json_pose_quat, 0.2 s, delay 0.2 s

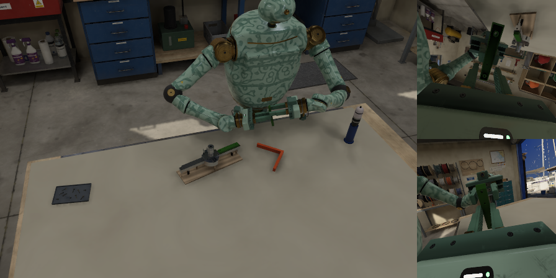R 396 -102 169, 33 90 27, 94 -34 1, 17. L 401 -92 198, -34 -90 -27, 94 -35 0, 34. Base. Camera 1551 -713 1159, -72 20 -66, 27 96 0
{"right": {"position": [0.396, -0.102, 0.169], "rotation": [0.455, -0.492, -0.348, -0.656], "gripper": 0.017}, "left": {"position": [0.401, -0.092, 0.198], "rotation": [0.345, 0.653, 0.455, -0.498], "gripper": 0.034}, "base": [0.000, 0.000, 0.000]}

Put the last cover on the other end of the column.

{"right": {"gripper": 0.000}, "left": {"position": [0.406, -0.079, 0.202], "rotation": [0.346, 0.652, 0.455, -0.498]}}
